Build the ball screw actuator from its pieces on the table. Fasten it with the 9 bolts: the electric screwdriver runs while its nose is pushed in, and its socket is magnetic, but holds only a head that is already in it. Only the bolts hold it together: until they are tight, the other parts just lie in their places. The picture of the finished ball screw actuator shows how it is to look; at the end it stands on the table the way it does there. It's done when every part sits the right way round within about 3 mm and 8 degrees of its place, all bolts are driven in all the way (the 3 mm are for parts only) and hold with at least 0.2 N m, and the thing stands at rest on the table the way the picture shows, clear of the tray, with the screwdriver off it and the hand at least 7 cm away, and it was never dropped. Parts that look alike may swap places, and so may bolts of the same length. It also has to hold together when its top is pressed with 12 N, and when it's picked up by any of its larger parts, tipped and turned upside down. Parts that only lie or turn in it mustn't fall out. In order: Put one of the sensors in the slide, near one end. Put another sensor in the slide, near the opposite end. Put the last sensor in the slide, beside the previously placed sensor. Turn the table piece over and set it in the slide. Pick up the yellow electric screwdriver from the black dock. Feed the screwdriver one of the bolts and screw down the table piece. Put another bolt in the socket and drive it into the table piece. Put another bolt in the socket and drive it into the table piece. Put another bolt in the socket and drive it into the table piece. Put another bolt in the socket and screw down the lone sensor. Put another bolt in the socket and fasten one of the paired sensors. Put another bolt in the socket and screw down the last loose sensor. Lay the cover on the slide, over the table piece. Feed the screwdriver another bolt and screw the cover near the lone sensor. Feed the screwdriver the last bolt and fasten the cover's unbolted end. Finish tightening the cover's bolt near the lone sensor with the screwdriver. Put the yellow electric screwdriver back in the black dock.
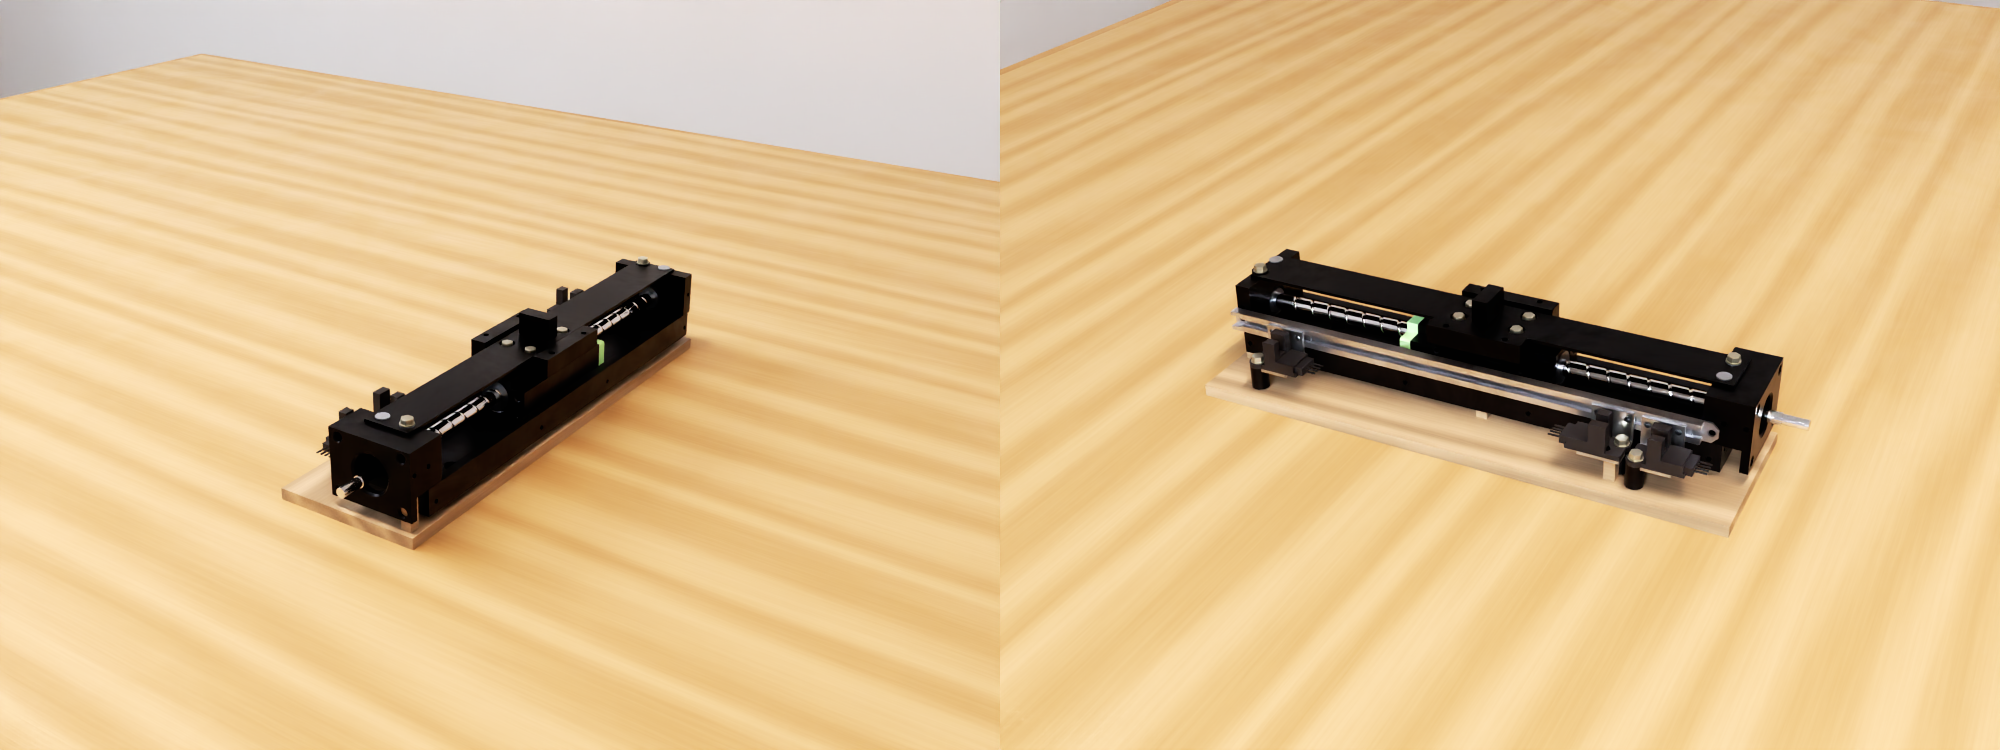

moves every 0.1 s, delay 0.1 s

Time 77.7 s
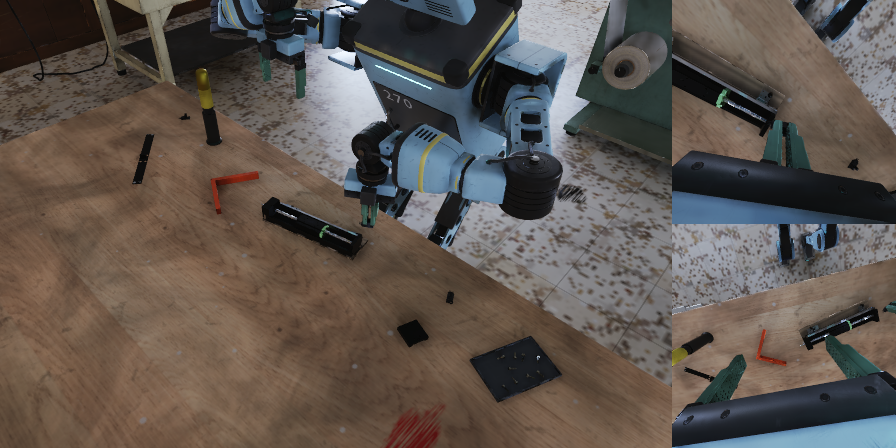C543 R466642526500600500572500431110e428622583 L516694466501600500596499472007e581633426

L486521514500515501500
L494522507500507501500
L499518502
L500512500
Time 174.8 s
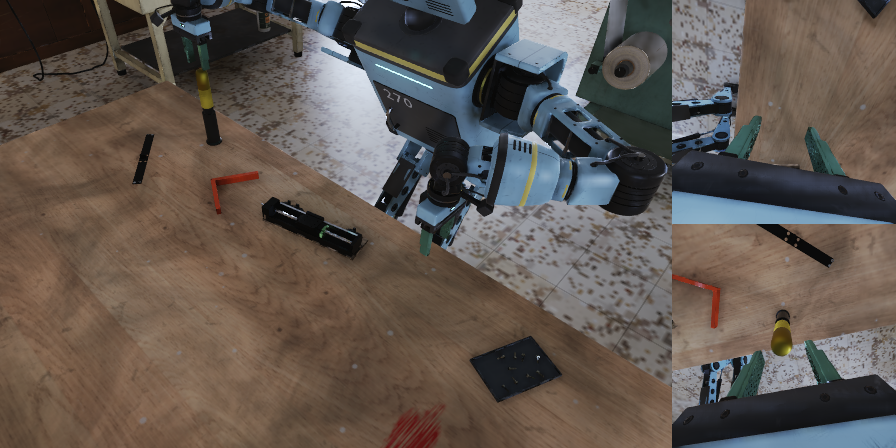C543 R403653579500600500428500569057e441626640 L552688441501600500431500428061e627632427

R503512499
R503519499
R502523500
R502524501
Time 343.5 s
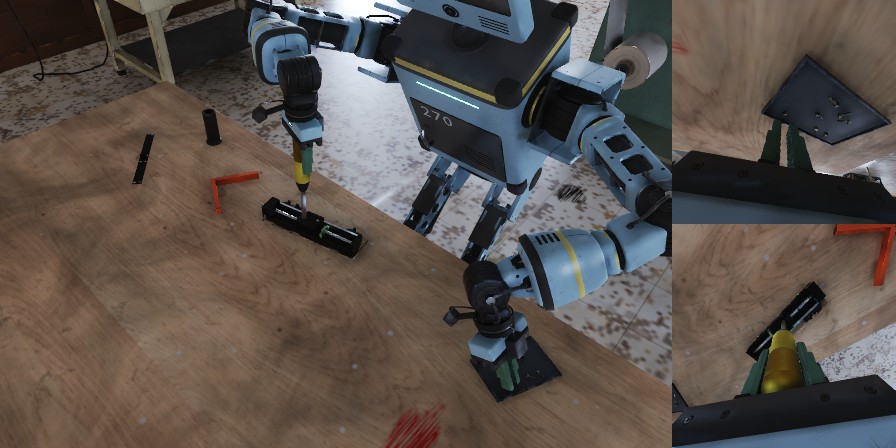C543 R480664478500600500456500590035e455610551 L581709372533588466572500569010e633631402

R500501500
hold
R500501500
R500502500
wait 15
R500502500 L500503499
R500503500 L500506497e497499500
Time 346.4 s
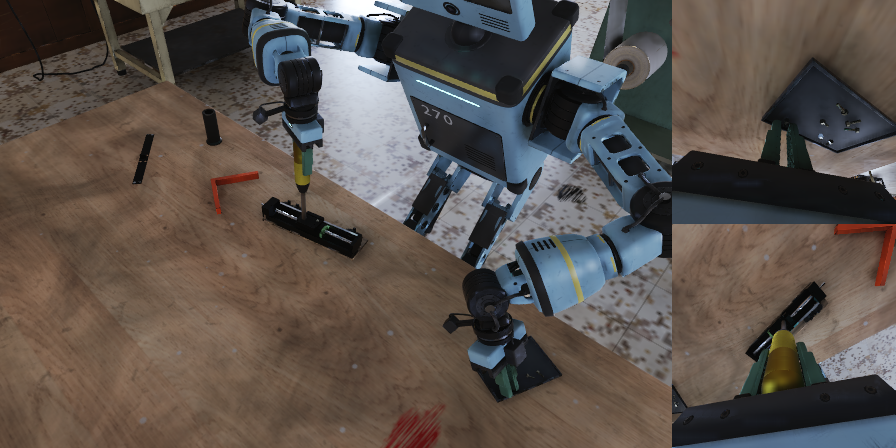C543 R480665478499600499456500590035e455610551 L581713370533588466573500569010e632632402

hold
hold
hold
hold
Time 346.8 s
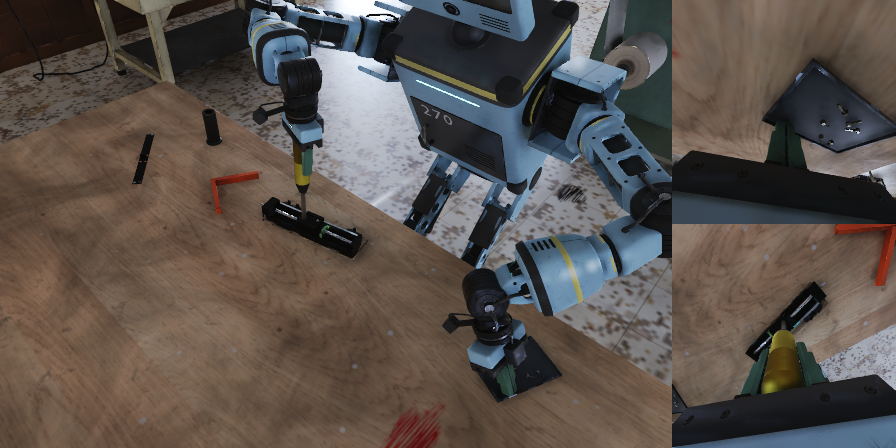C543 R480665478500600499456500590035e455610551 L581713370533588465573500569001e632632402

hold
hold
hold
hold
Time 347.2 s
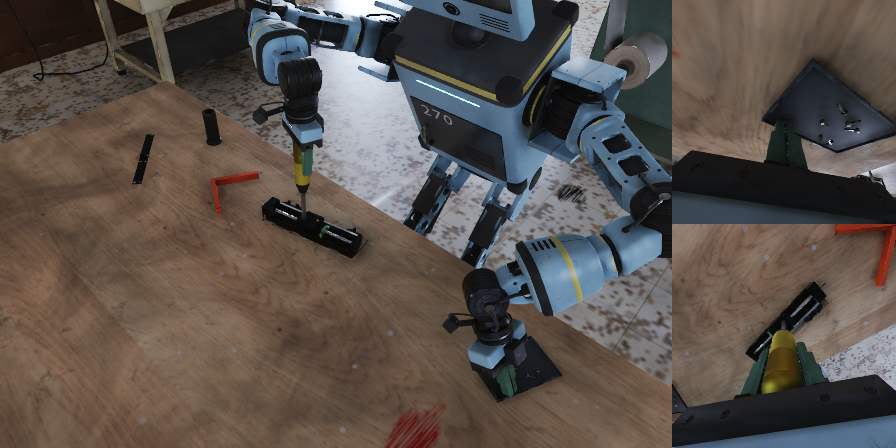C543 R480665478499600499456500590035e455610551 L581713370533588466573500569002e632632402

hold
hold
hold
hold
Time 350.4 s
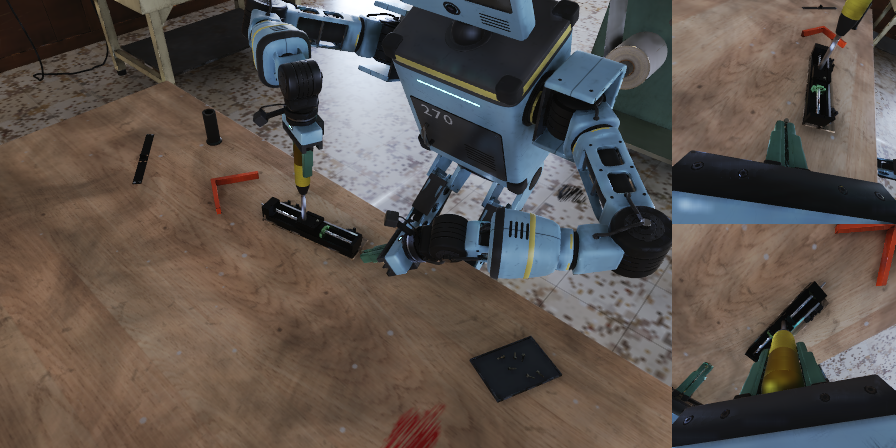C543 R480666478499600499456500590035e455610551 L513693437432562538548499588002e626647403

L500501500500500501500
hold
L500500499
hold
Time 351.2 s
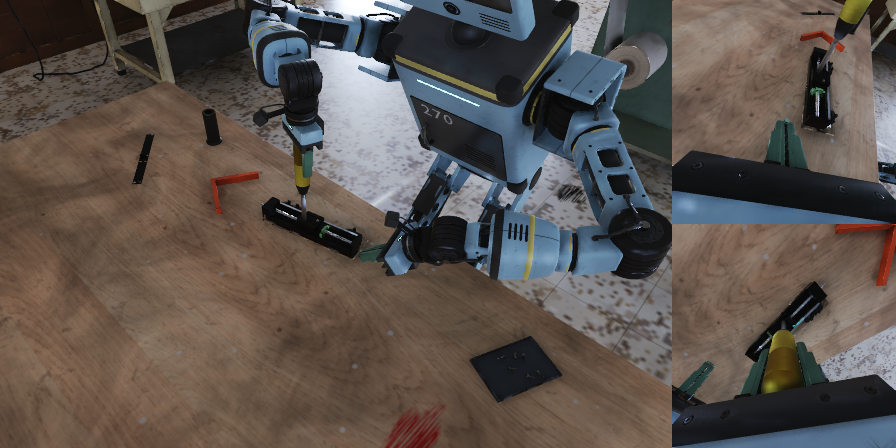C543 R480666478499600499456500590035e455610551 L513693438431561538548500588002e626647403

hold
hold
hold
hold
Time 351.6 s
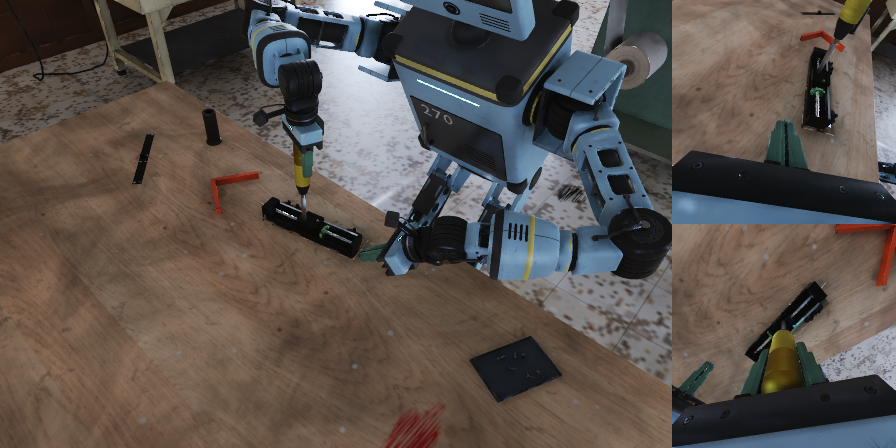C543 R480666478499600499456500590035e455610551 L513693438431561538548500588002e626647403

hold
hold
hold
hold
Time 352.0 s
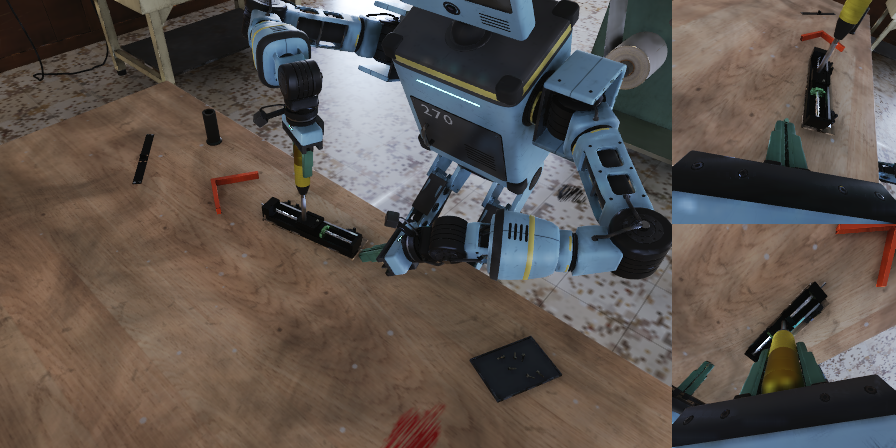C543 R480666478499600499456500590035e455610551 L513693438431561538548500588002e626647403

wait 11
R500502501
R500499501
R500495501
R500491501
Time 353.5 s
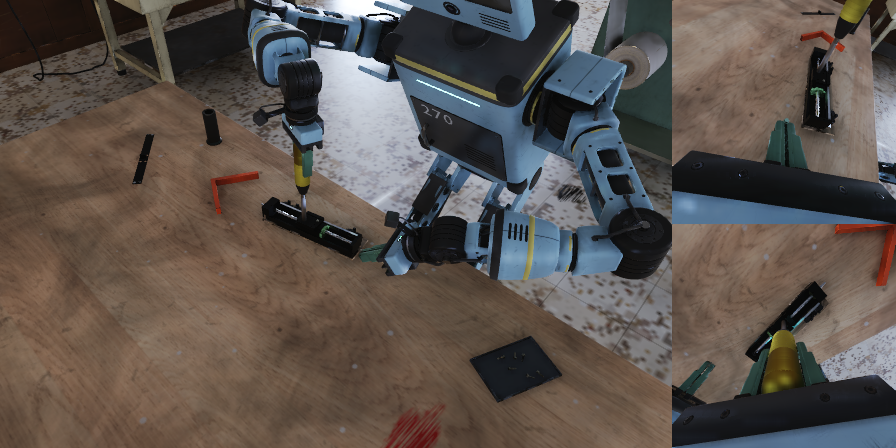C543 R480666478499600499456500590035e455610551 L513693438431561538548500588002e626647403

R503482498501498500500
R508474492500496500500
R517474483500493500500
R527481472500489500500
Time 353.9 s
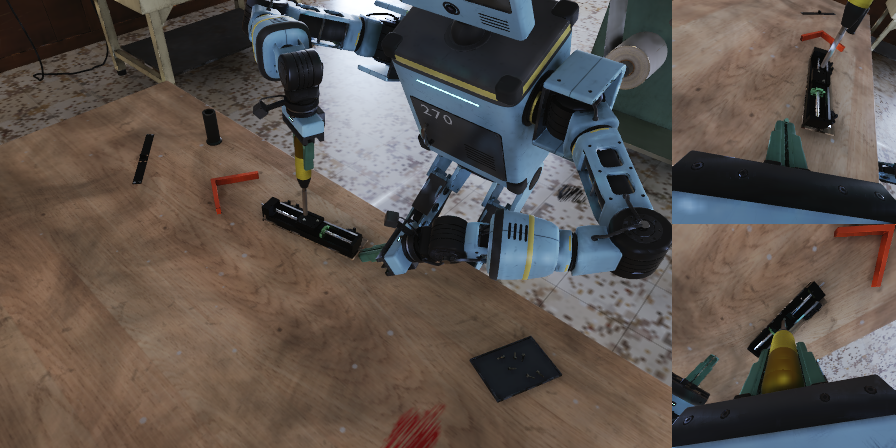C543 R481659477500600500453500588035e456607549 L513693438431561538548500588002e626647403

R533487465500486500500
R534489462500485500500
R533489463499485500500
R532490464499484500500e528494463
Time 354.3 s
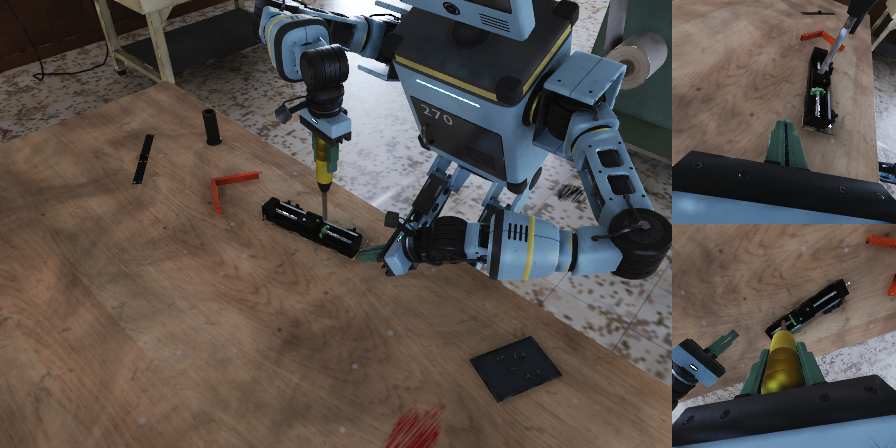C543 R495652462500600500437500578035e464604533 L513693438431561538548500588002e626647403

R531490465499485500500
R530489467500486500500
R525490473499489500500
R517494482499492501500
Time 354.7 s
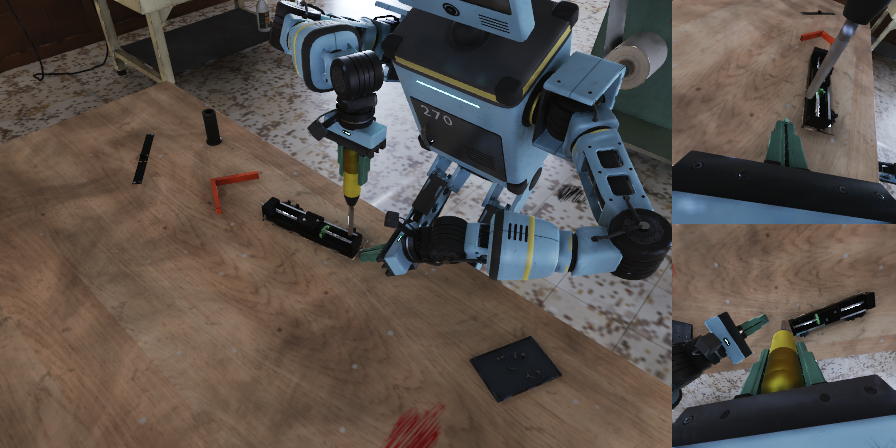C543 R509648447500600500421500561035e478603517 L513693438431561538548500588002e626647403

R509496490499495500500
R503498496500498500500
hold
hold
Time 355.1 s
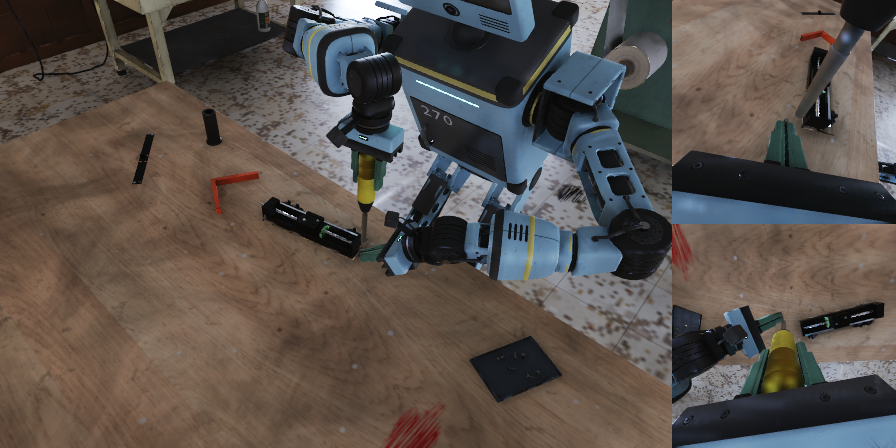C543 R514647441500600500416500554035e483603512 L513693438431561538548500588002e626647403

hold
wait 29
R500500498
R499503494
R499506493
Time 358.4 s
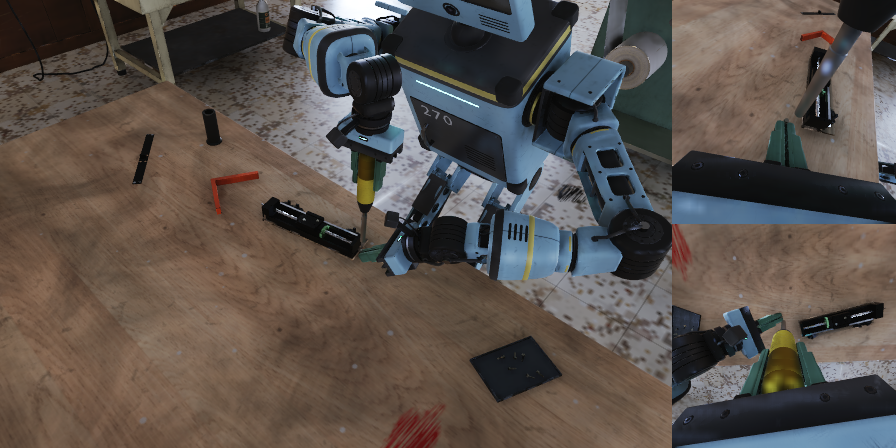C543 R513647441500600500416500554035e484603511 L513693438431561538548500588002e626647403

R499505495
R500504498 L500499500
R500504499
hold
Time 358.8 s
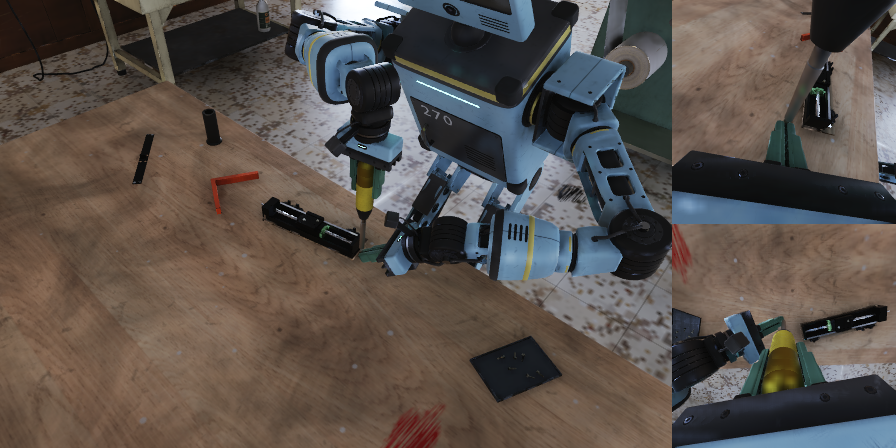C543 R513650439500600500416500554035e485604510 L513693438431561538548500588002e626647403

R499500500
R499499500
R500499500
hold
R501499500
hold
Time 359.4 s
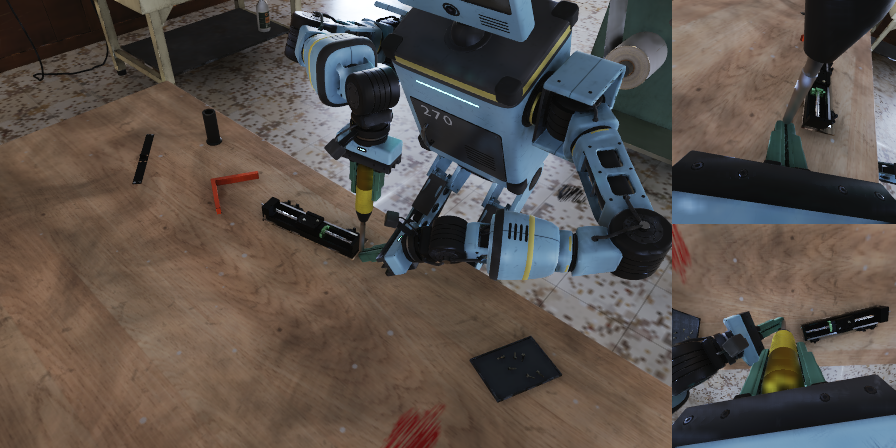C543 R513651439500600500416500554035e484605510 L513693438431561538548500588002e626647403

R500499501
hold
R499499501
R499499500500503500500
R500500500500509500500
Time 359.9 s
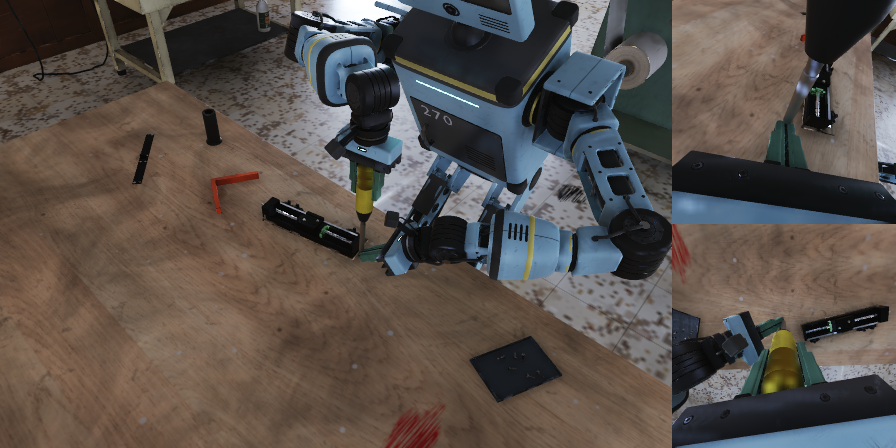C543 R513651439500600500416500554035e484605510 L513693438431561538548500588002e626647403

R501500500500512500500
R501499500500511500500
R500499500500511500500
R500499500500511500500
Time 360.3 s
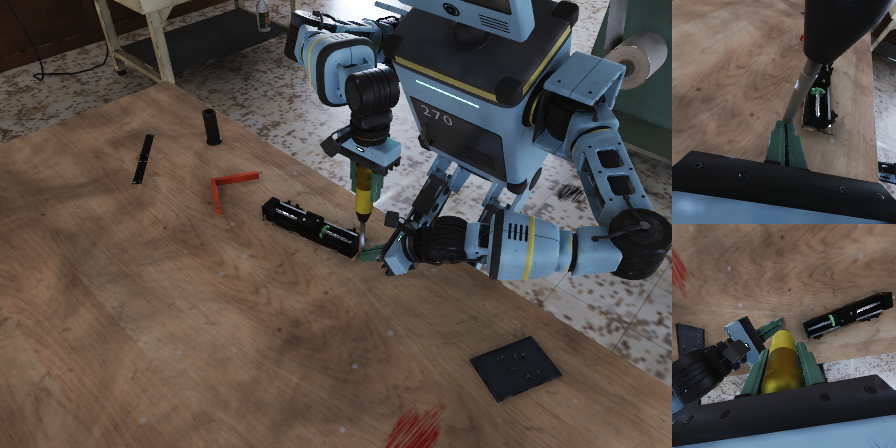C543 R513651439500600500425500566035e484605510 L513693438431561538548500588002e626647403

R500499500500505500500
R500499500500496500500
R501499500500491500500
R501499500500492500500
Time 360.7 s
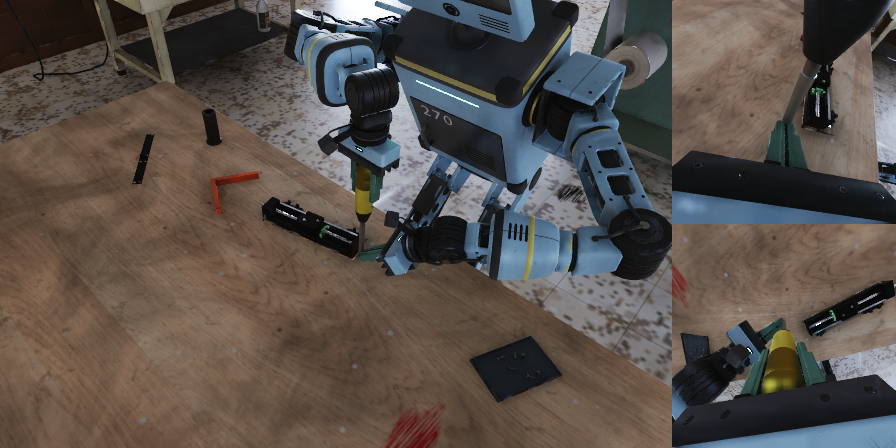C543 R513651439500600500430500571035e484605510 L513693438431561538548500588002e626647403

R501499500500495500500
R500499501
hold
hold
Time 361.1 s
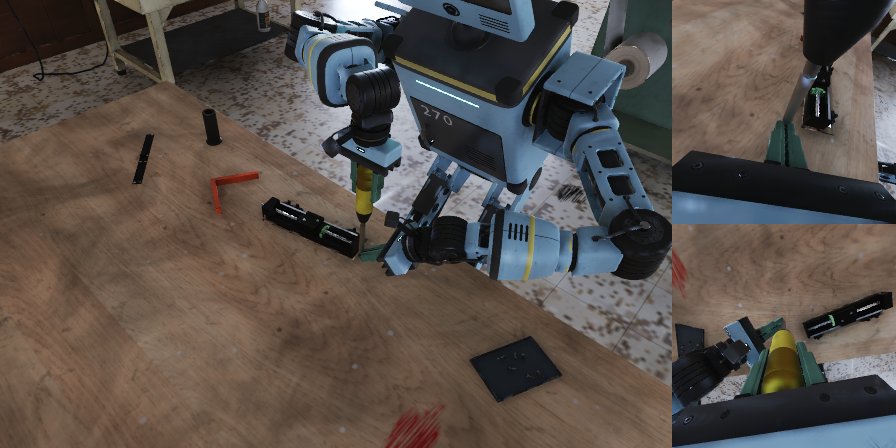C543 R513651439500600500424500565035e484605510 L513693438431561538548500588002e626647403

hold
R501499500
hold
hold
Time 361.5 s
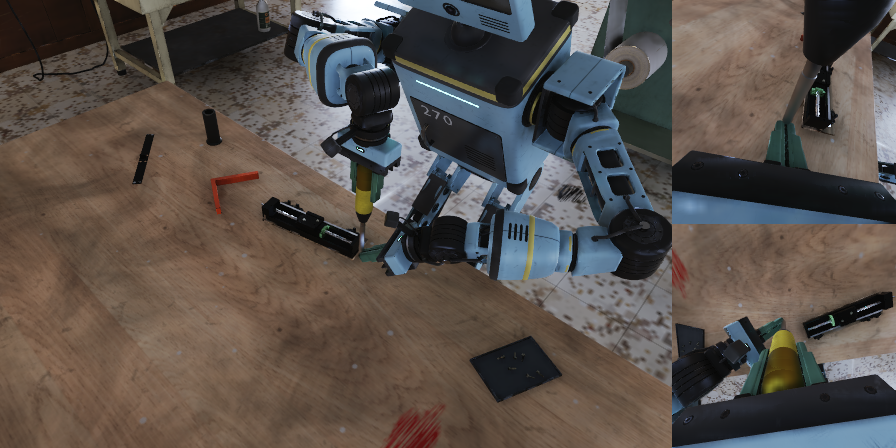C543 R513651439500600500424500565035e484605510 L513693438431561538548500588002e626647403

hold
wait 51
R500499500
R500500501
hold
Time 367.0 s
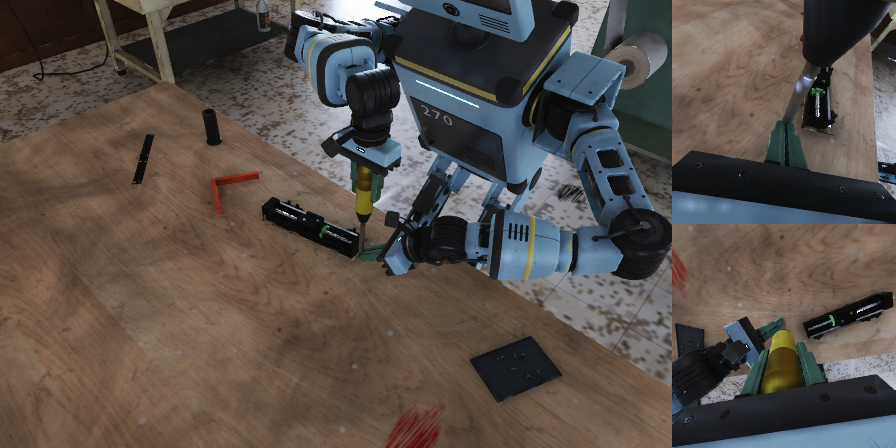C543 R513651439500600500424500565035e484605510 L513693438431561538548500588002e626647403

hold
hold
R501499500
hold
hold
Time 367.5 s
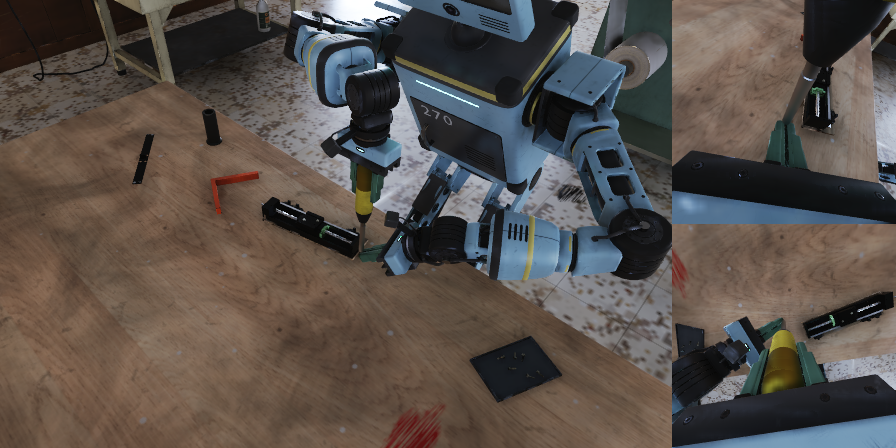C543 R513652439500600499424500565035e484605510 L513693438431561538548500588002e626647403

hold
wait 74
L500500500500500500515
L500500500500500500509
hold
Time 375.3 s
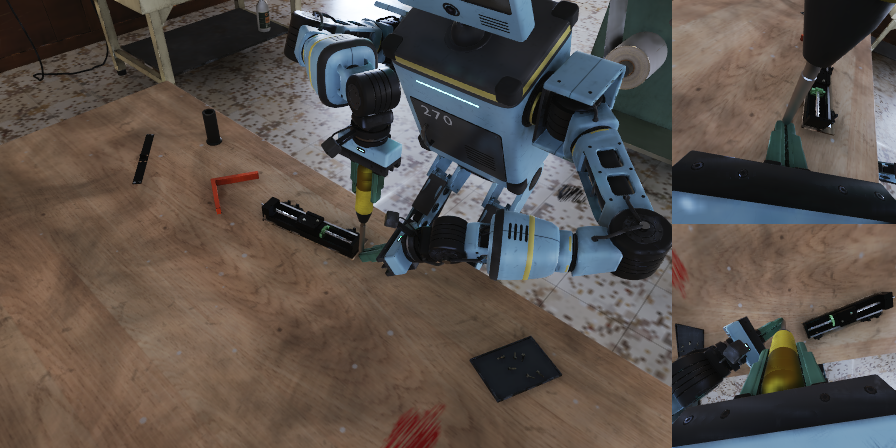C543 R513652439499600500424500565035e484605510 L513693438431561538548500588002e626647403

hold
L503500499
L510500495499500498500
R499498502 L519500489497501496500
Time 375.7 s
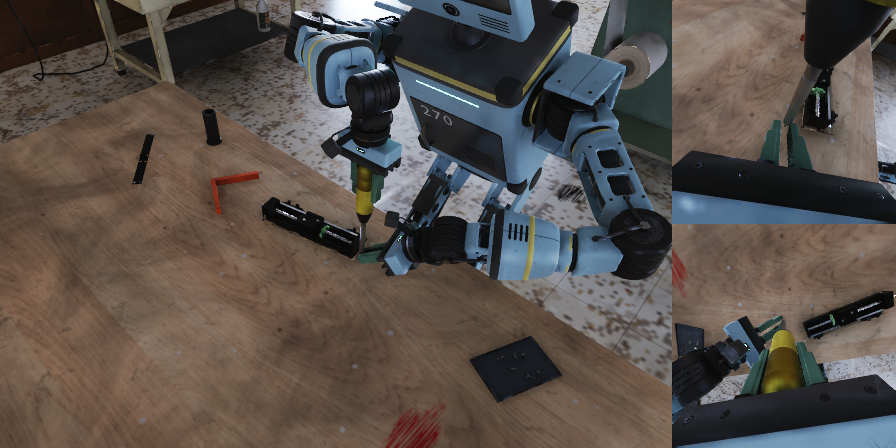C543 R513652439500600500424500565035e484605510 L513693437431561538548500588011e627647403

R496495507500502500500 L528504482495502491500e516486499
R490494514500504500500 L535508476492502485500
R482497525500508500500 L540509473490502483500
R475502533500511500500 L543510472489503482500
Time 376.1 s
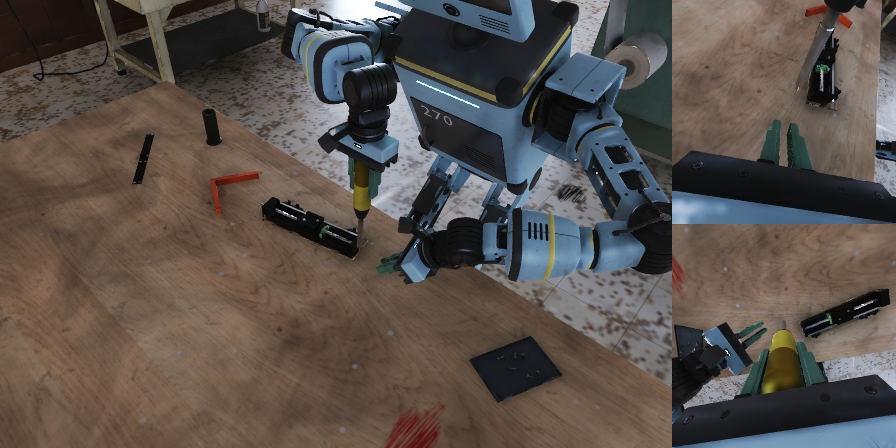C543 R511650442500600500426500567035e481604513 L525695430440573534550500587011e633642403

R471504538500512500500e469497537 L545510471489503481500
R470505539500513500500 L545509470489503481500
R470504538500513500500 L545507470488503481500e511487502
R471506537501513500500 L545506469488503481500
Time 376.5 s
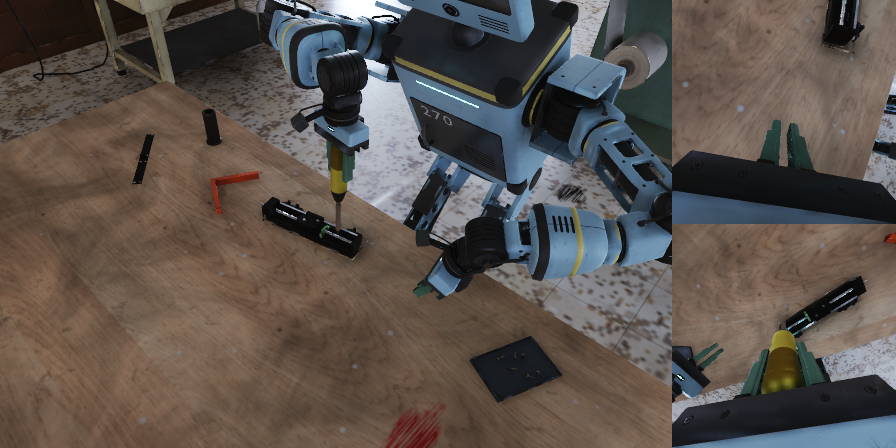C543 R499652458500600499439500580035e468603528 L544699417464590523553500585011e641637403

R474509535501512500500 L543505470488503482500
R479513529501509500500 L542506472488503482500
R488512517500505500500 L542505471487502482500
R496511506 L543506470487502482500e505494501
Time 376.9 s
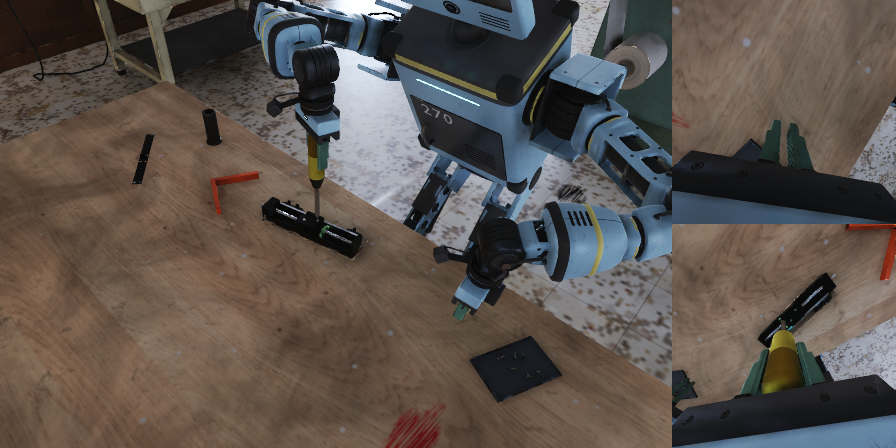C543 R487657473500600500454500589035e459605544 L563701404490599507557500582011e645634404

L543505467487503482500
R501500500 L543504466487503482503
L544504467487503482500
L544506470487503483496e508500503
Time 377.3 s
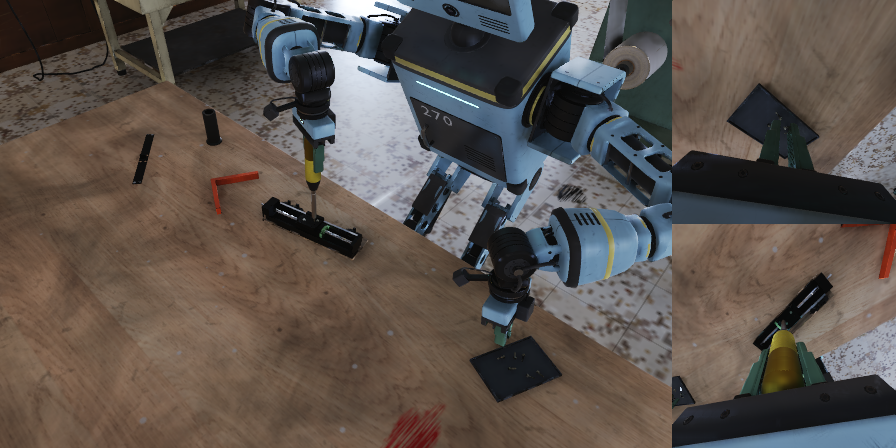C543 R486660474500600500455500590035e457607546 L582703390517598488560500580014e648632405

L537509475489502486500
L526512481491502490500
L514514491
L505511497498500498500
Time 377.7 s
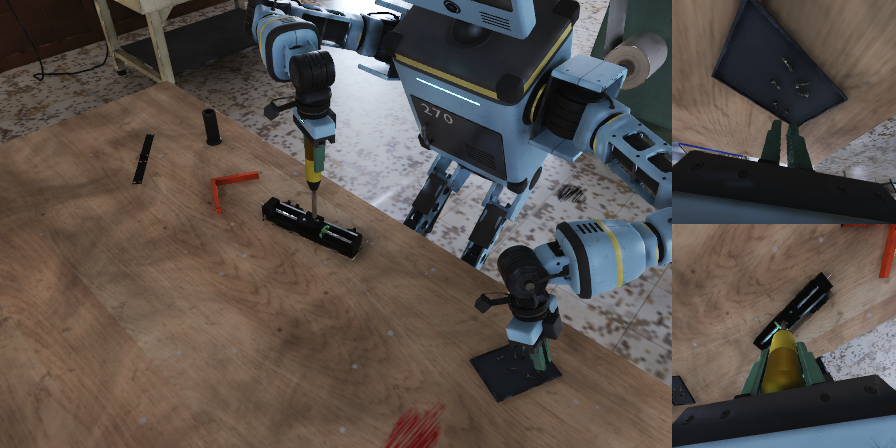C543 R487660474500600500455500590035e457607546 L598707379535589472563500578010e651633406

L501506500
R500499500
hold
R500499500
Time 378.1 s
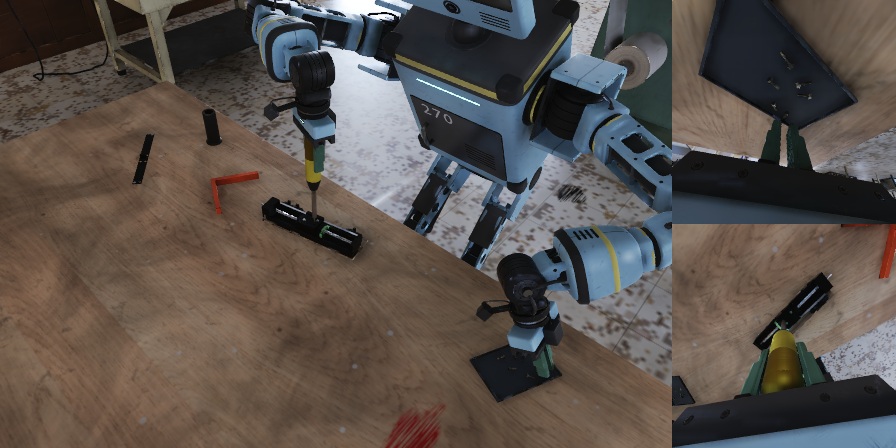C543 R487660474500600500455500589035e458607546 L599710379537588470563500578010e651635406

hold
hold
hold
hold
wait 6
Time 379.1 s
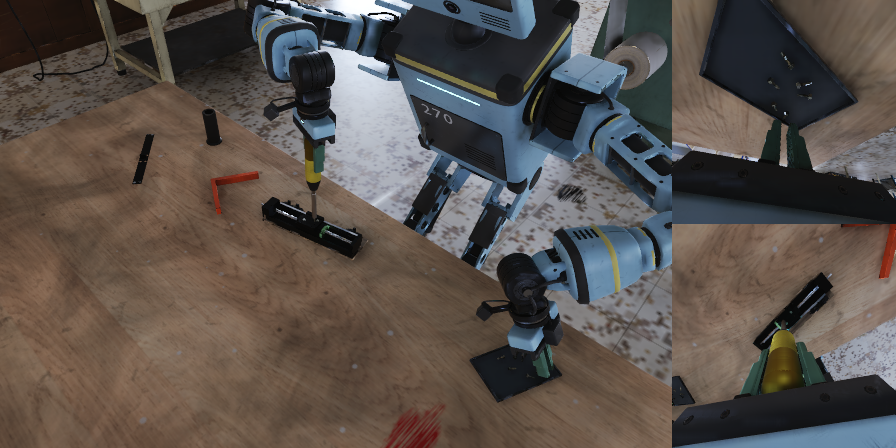C543 R486660474500600500455500589035e457607546 L599710379537588470563500578010e651634406

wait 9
R500500500
R500501499
R500503499
R500503500
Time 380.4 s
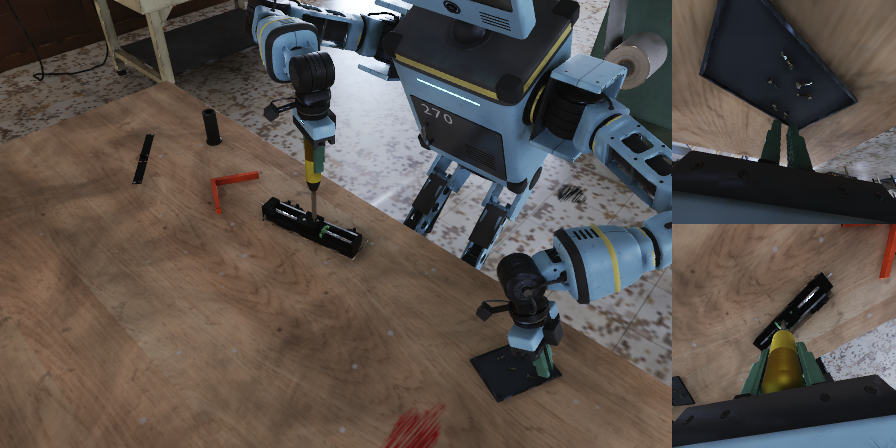C543 R486661474500600500455500590035e457607546 L599710379537588470563500578010e651634406

R500502500
R500502500
hold
R500500499
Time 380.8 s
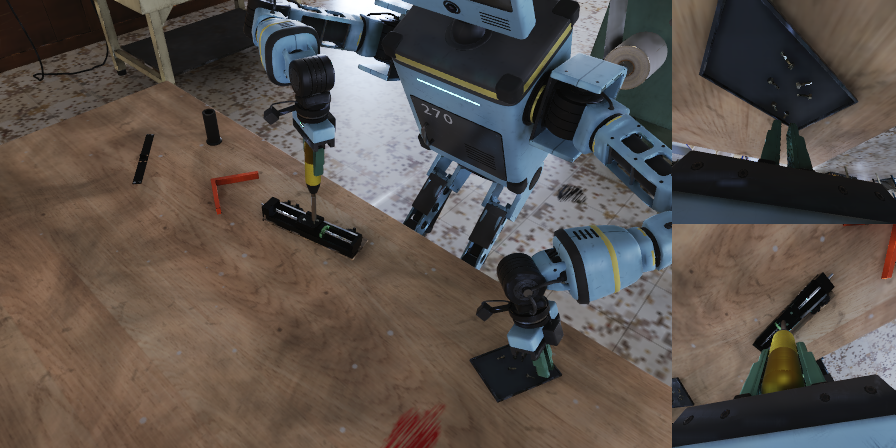C543 R486662474500600500455500589035e457608545 L599710379537588470563500578010e651634406

hold
R502499500
hold
R501499502
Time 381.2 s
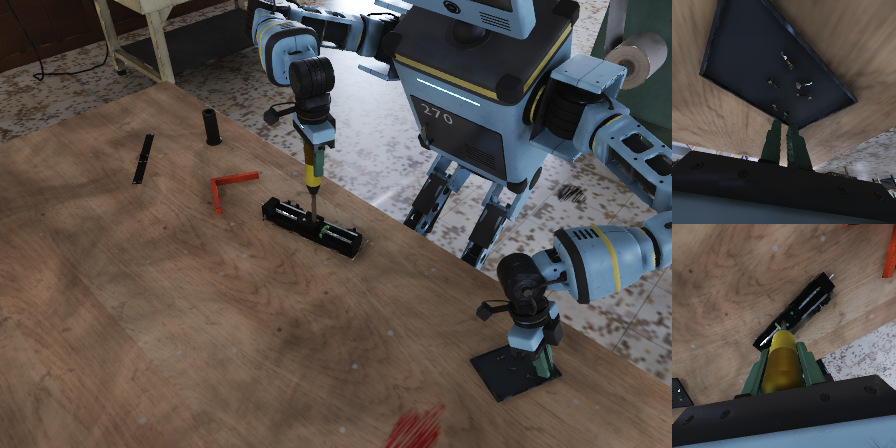C543 R487663474500600500455500590035e457608545 L599710379537588470563500578010e651634406

hold
R499499501
R499499500
R499499498
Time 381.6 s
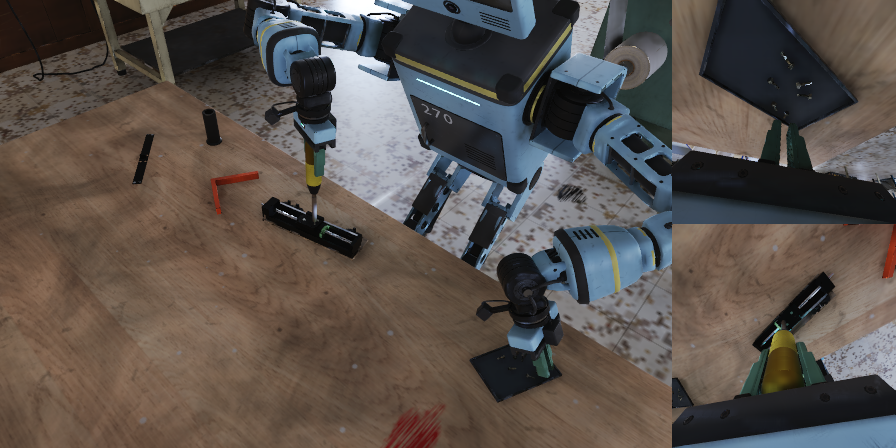C543 R487663474499600499455500589035e457608546 L599710379537588470563500578010e651634406

R500499498
R502499500
R502498501
R501497502
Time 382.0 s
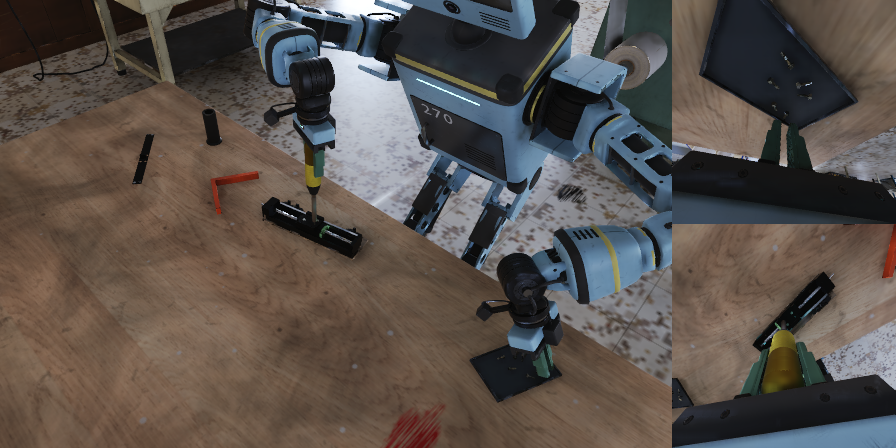C543 R487663474500600500455500590035e457608545 L599710379537588470563500578010e651634406

R499498502
R497499500
R498499498
R501499499
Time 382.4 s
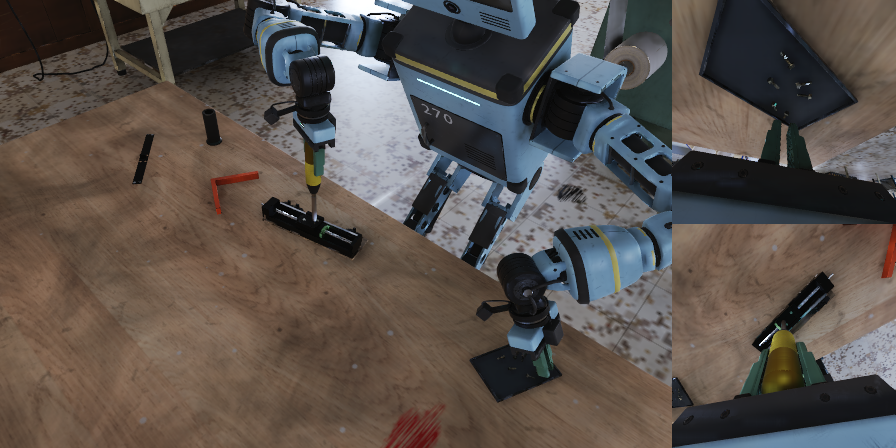C543 R486662474500600500455500589035e457608546 L599710379537588470563500578010e651634406

R502499500
hold
R499499500
R499500500
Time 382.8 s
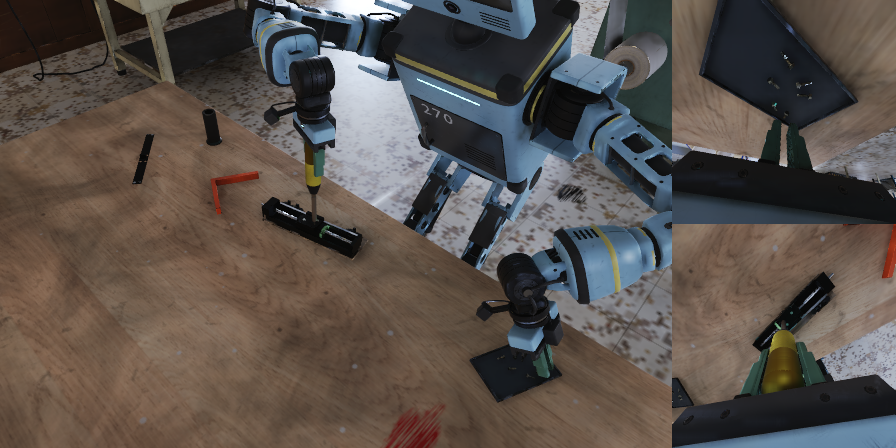C543 R486662474500600500455500589035e457608545 L599710379537588470563500578010e651634406

R500501500
hold
R500502500
R500503501
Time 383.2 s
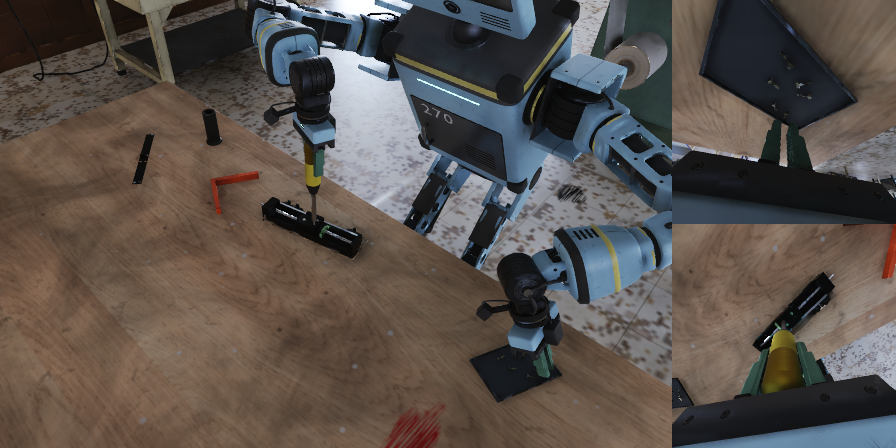C543 R486662474500600500455500589035e457608545 L599710379537588470563500578010e651634406

R500504501
R500504500
R500501500
R500500500
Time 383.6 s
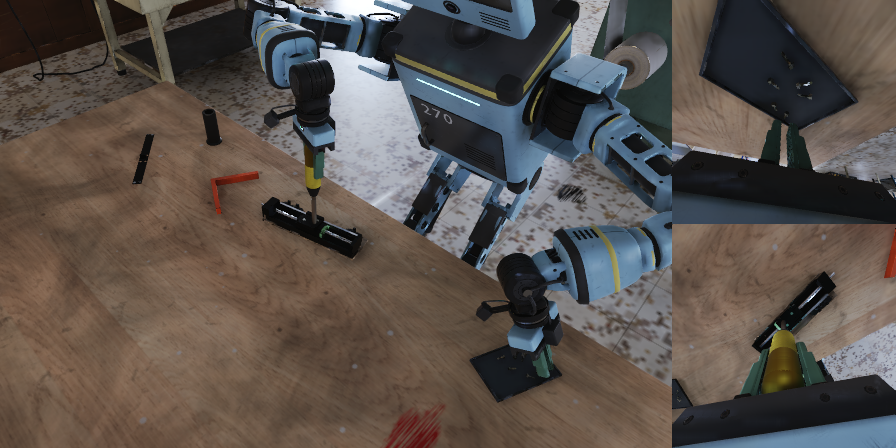C543 R486664474500600500455500589035e457609545 L599710379537588470563500578010e651635406

R500500500
R500501500
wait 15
L500500500500500500503
R500502501 L501503499500503500503
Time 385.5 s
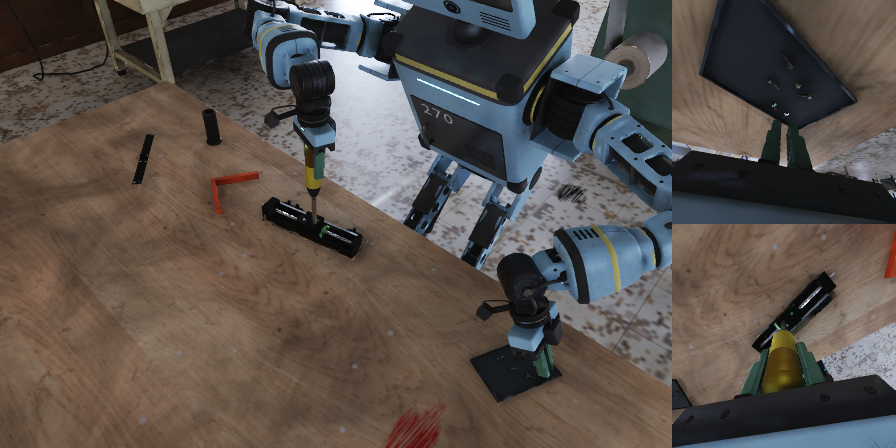C543 R486664474500600500455500589035e457609545 L599710379537588470563500578010e651634406

R500503501 L501506497500506500495
R500504500 L501507498500505500500
R500504500 L501506499500503500500
L500506499
